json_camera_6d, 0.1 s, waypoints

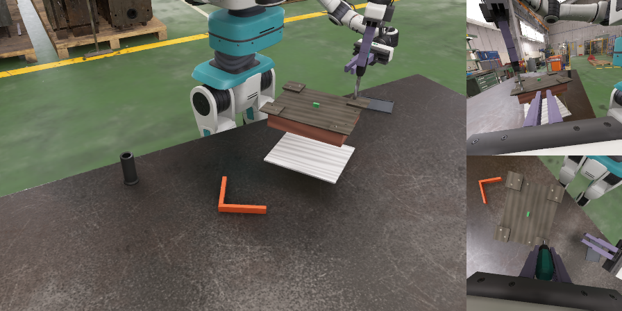R 373 -278 1185, -7 79 62, 38 -55 74, 27. L 394 -290 1371, -69 53 -49, -72 -41 56, 13. Base. Camera 802, 0 -81 -59
{"right": {"position": [0.373, -0.278, 1.185], "rotation": [-0.923, -0.283, 0.262, 0.380, -0.550, 0.744], "gripper": 0.027}, "left": {"position": [0.394, -0.290, 1.371], "rotation": [-0.097, -0.739, -0.667, -0.720, -0.410, 0.559], "gripper": 0.013}, "base": [0.000, 0.000, 0.000]}

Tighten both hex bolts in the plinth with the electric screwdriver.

{"right": {"position": [0.373, -0.285, 1.180], "rotation": [-0.923, -0.278, 0.266, 0.380, -0.549, 0.745], "gripper": 0.000}, "left": {"position": [0.393, -0.290, 1.371], "rotation": [-0.096, -0.738, -0.668, -0.720, -0.412, 0.559], "gripper": 0.013}, "base": [0.000, 0.000, 0.000]}
